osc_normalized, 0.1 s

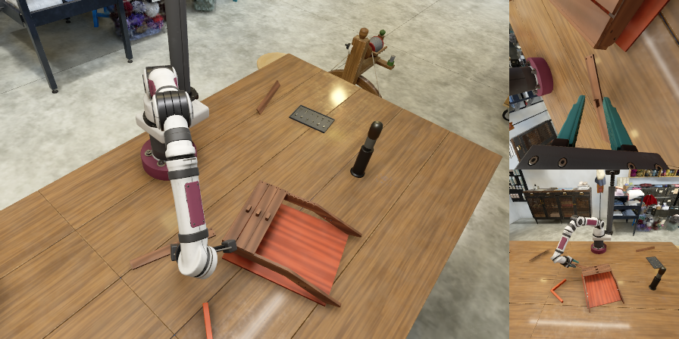R 287 -190 48, -56 32 -77, 58 -52 -63, 34. Camera 682 -484 829, -41 56 -72, 75 65 8

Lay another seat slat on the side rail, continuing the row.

[-0.022, -0.008, 0.004, -0.115, -0.052, -0.213, 0.15]
